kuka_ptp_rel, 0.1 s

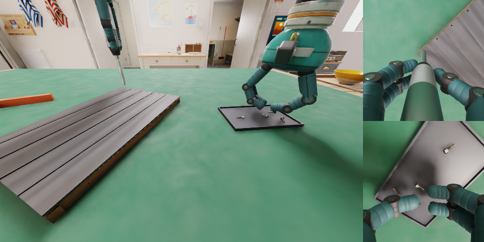R joints 116 77 -97 125 88 -68 27, 429 -199 19, 3 3 -100, 69 72 4, 10, tips 0 -14 129, 12 13 131, -12 13 131. L joints 119 62 -77 85 -81 91 -110, 585 185 144, 1 0 -100, -94 -35 -1, 19, tips 0 20 145, 12 -15 147, -12 -16 146. Torso joints 364. Base. Camera 181 -1 146, 84 -1 -54, -1 -100 0

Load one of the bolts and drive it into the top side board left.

R: GRIP(9.9)
L: GRIP(3.8)
